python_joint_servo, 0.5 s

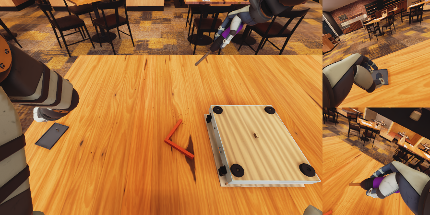R joints 145 32 52 71 49 -37 -27, 600 -191 340, -2 43 -90, 100 1 -1, 24, tips 6 11 104, 17 48 106, 4 47 106, -11 40 102. L joints 149 -4 -9 125 34 0 99, 466 407 120, 49 14 -86, 19 -98 -5, 4, tips 15 -28 90, 15 -52 92, 6 -37 62, -8 -34 55. Torso joints 587. Base. Head 0 50. Camera 132 -1 556, 64 0 -77, 0 -100 0
right.servo_j([2.522, 0.561, 0.899, 1.235, 0.856, -0.644, -0.475])
right.gripper.move(0.024)
right.move_thumb(0.006, 0.011, 0.104)
right.move_index(0.017, 0.048, 0.106)
right.move_middle(0.004, 0.047, 0.106)
right.move_ring(-0.011, 0.040, 0.102)
left.servo_j([2.597, -0.075, -0.165, 2.175, 0.598, 0.004, 1.725])
left.gripper.move(0.004)
left.move_thumb(0.015, -0.028, 0.090)
left.move_index(0.015, -0.052, 0.092)
left.move_middle(0.006, -0.037, 0.062)
left.move_ring(-0.008, -0.034, 0.055)
torso.move(0.587)
base.move(0.000, 0.000, 0.000)
head.move(-0.001, 0.872)

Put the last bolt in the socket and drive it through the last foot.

right.servo_j([2.524, 0.560, 0.898, 1.234, 0.858, -0.647, -0.475])
right.gripper.move(0.009)
right.move_thumb(0.010, 0.036, 0.100)
right.move_index(0.017, 0.035, 0.100)
right.move_middle(0.004, 0.038, 0.102)
left.servo_j([2.418, -0.035, -0.215, 1.878, 0.674, -0.435, 1.701])
left.move_index(0.015, -0.051, 0.092)
left.move_middle(0.005, -0.037, 0.062)
